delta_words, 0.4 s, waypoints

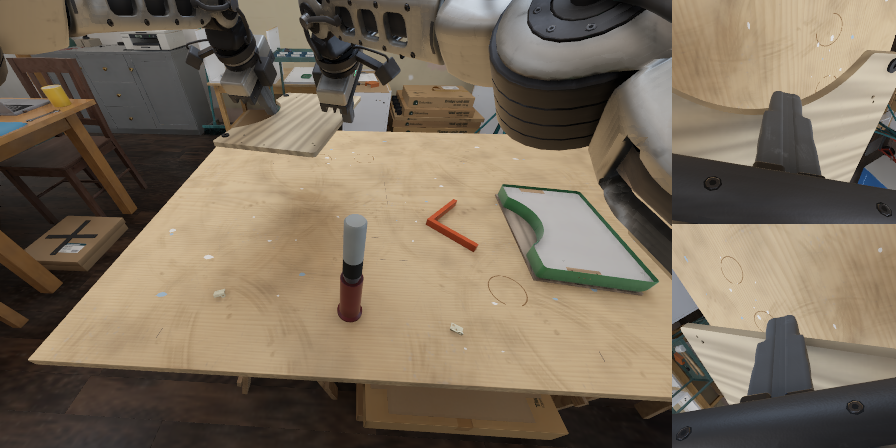R 25 186 534, 16 84 52, -28 54 -79, 0. L -141 188 583, 17 85 50, 27 -53 80, 0. Base. Head 4 42. Camera 457, 0 67 74, 100 0 0

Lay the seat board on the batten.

R left 12 up 12 tipnear 1 ccw 1 tipleft 1 L right 14 up 14 near 2 tipnear 1 cw 1 tipright 2 B500500500 E499500
